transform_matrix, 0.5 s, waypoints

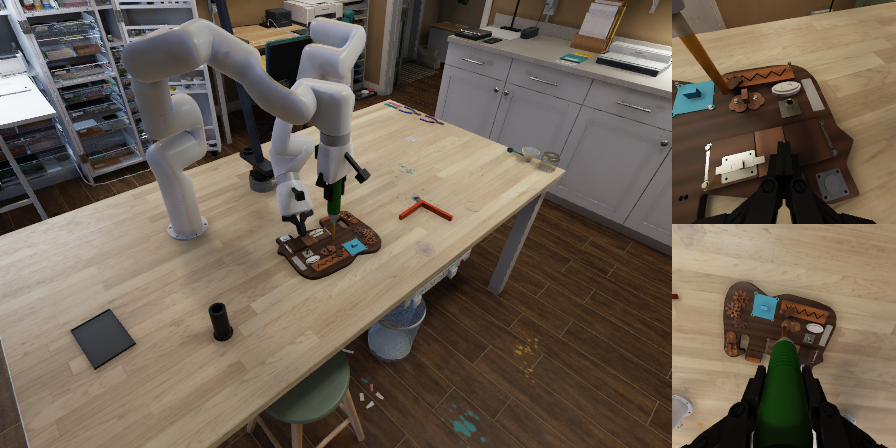R 450 -41 234, 0 1 -100, 14 -99 -1, 37. L 343 -79 46, 73 -26 -63, -33 -94 1, 0. Camera 1099 -630 826, -57 53 -63, 66 75 2
right matrix: 0.990 0.142 -0.004 0.450 0.142 -0.990 0.010 -0.041 -0.003 -0.011 -1.000 0.234; gripper: 0.037
left matrix: 0.600 -0.331 0.728 0.343 -0.206 -0.944 -0.259 -0.079 0.773 0.006 -0.634 0.046; gripper: 0.000

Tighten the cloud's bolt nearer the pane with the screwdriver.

right matrix: 0.990 0.142 -0.004 0.450 0.142 -0.990 0.011 -0.045 -0.002 -0.011 -1.000 0.235; gripper: 0.000
left matrix: 0.608 -0.334 0.720 0.343 -0.212 -0.943 -0.258 -0.078 0.765 0.004 -0.644 0.037
